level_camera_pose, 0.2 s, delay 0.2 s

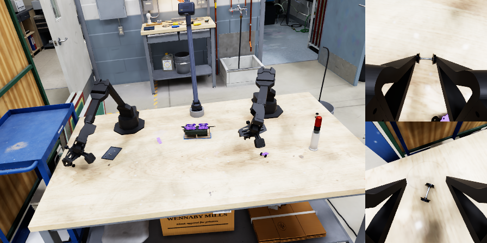R -727 967 1245, -61 78 15, 24 -1 97, 66. L 287 946 1328, -12 84 53, 97 -1 24, 32. Camera 1003, -5 52 85, 100 9 0
R318742561439578515524499597066 L572736582488584553597499524032

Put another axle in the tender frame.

R318741561440579515522498598066 L572736582487584553597499524029
